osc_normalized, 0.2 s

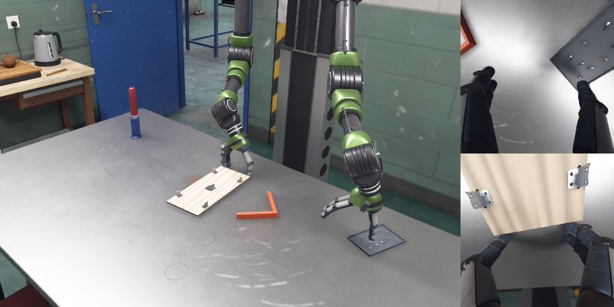R 348 4 16, 0 0 -100, 1 -100 0, 88, tips 0 -53 146, 12 52 147, -12 53 147. L 457 526 79, -4 -35 -93, -33 89 -32, 126, tips 0 76 146, 12 -74 147, -12 -74 146. Base. Camera 1461 942 836, -67 -59 -46, -67 75 2

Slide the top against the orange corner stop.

[0.050, 0.006, -0.004, 0.000, 0.000, 0.000, -0.40, 0.000, 0.000, 0.000, 0.000, 0.000, 0.000, 0.000, -0.006, 0.000, 0.000, 0.000, 0.000, 0.000, 0.000, 0.000, -1.00, 0.000, 0.000, 0.000, 0.000, 0.000, 0.000, 0.000, 0.000, 0.000, 0.000, 0.000, 0.000]
